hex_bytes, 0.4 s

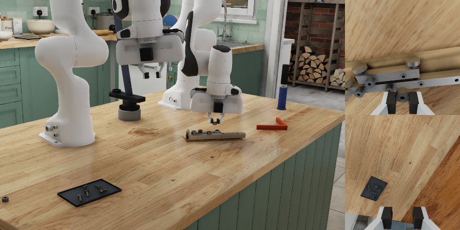R -51 223 1249, 13 99 -4, 97 -13 -20, 26. L 182 460 1603, -3 100 1, 100 3 6, 16. Camera 1295, 1 27 96, 100 -3 0

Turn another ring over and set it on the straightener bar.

7326C17269527FA907ADD80480C8407D27FE81EDA0
